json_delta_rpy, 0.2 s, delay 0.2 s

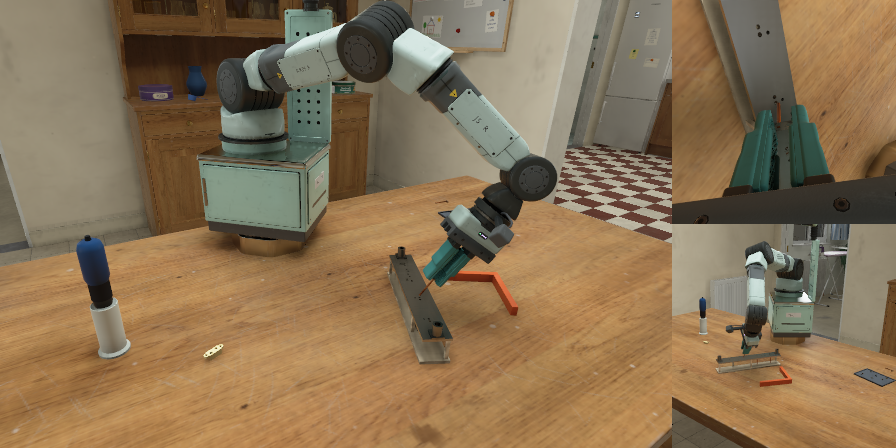R 242 413 97, 16 -56 -82, 24 -78 58, 14. Camera 911 387 472, -89 -21 -40, -24 97 2

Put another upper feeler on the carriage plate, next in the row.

{"arm": {"position": {"x": 0.0, "y": 0.0, "z": -2.3}, "grip": 0.01}}
